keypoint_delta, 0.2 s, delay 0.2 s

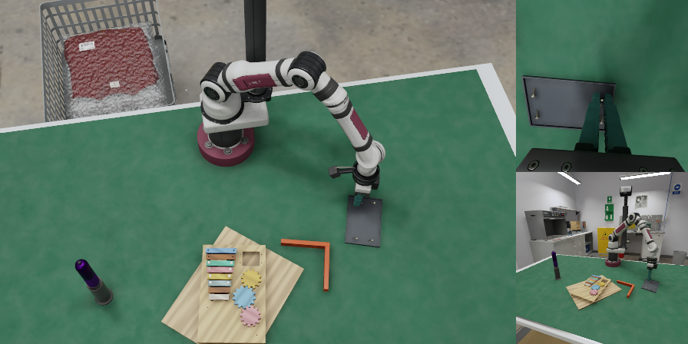R 268 1484 767, 0 100 0, 15 0 99, 6. Camera 1504, -1 87 50, 100 1 0

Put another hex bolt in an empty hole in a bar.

R501498498499501495501501504
